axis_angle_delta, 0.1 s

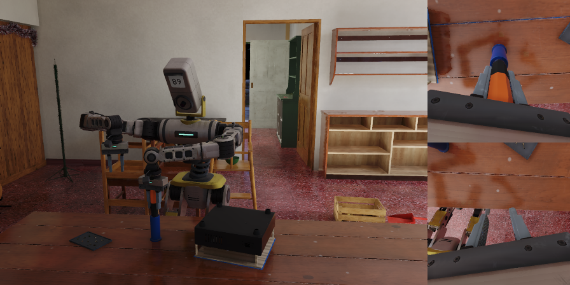R 369 -236 257, 0 0 -100, 43 -90 0, 38. L 471 -12 148, 0 1 -100, -10 -99 -1, 27. Base. Camera 1738 593 702, -94 -26 -21, -27 96 -1

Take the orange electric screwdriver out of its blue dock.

right position: 0.0 0.0 0.0
left position: 0.0 -0.1 1.3; rotation: -1.00 0.00 -0.04 0.5; gripper: 0.8
base: 0.0 0.0 0.0
